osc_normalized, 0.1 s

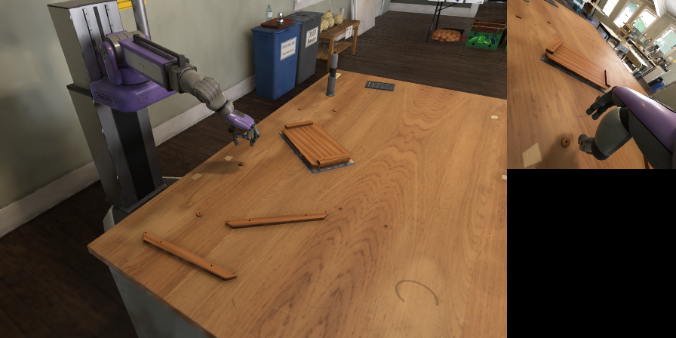R 631 -21 97, -2 1 -100, 81 59 -1, 37, tips 15 21 122, 24 74 123, 6 74 123, -8 31 78, -18 32 70. Base. Camera 1244 -839 698, -47 67 -58, 83 56 -2

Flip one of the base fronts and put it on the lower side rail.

[0.102, -0.091, 0.001, -0.002, -0.007, -0.178, 0.19, 0.000, 0.000, 0.000, 0.000, 0.000, 0.000, 0.000, 0.000, 0.000, 0.000, 0.000, 0.000, 0.000, 0.000, 0.000, 0.000, 0.000, 0.000]
